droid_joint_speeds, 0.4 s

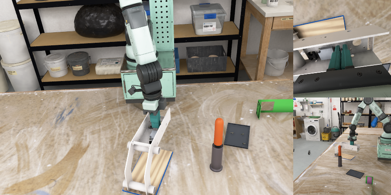R joints 5 35 16 124 -18 22 -47, 393 38 914, 1 5 -100, -95 30 0, 6. Camera 1247 88 1579, -84 -8 -54, -4 100 -8

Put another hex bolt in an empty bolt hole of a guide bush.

[0.00, 0.03, -0.02, 0.00, -0.01, -0.03, 0.00, 1.00]
